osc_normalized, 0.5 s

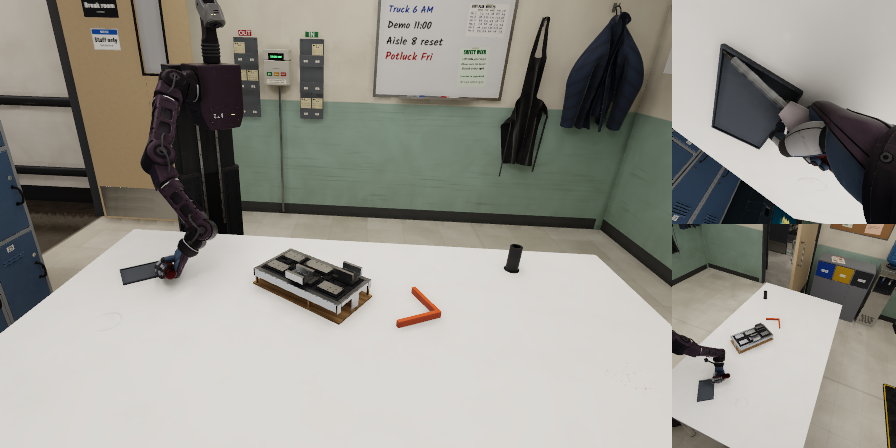R 388 -417 33, -36 -93 -10, 12 6 -99, 0, tips 30 53 87, 16 29 60, 5 27 60, -7 24 56, -18 24 54. Base. Camera 1539 -703 671, -68 61 -41, 66 75 2

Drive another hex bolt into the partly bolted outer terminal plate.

[-0.004, 0.000, 0.007, -0.034, 0.006, -0.010, 1.00, 0.000, 0.000, 0.000, 0.000, 0.000, 0.000, 0.000, 0.000, 0.000, 0.000, 0.000, 0.000, 0.003, -0.001, -0.007, 0.000, 0.000, 0.000]
